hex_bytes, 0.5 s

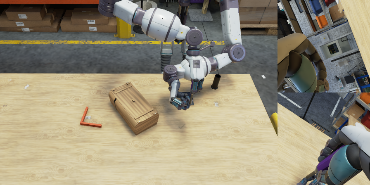R 289 917 894, 0 100 2, 1 2 -100, 19, tips 22 37 153, 33 76 154, 9 77 154. L 290 1064 887, 77 12 -63, 61 14 78, 0, tips 24 -48 133, 28 -65 135, 9 -55 86. Base. Camera 1260, 1 73 68, 100 -1 0

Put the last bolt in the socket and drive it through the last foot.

80480D85F800800800F748008008008008008008008008007F57FC800800800800FFE800800800800800800800800800800800800
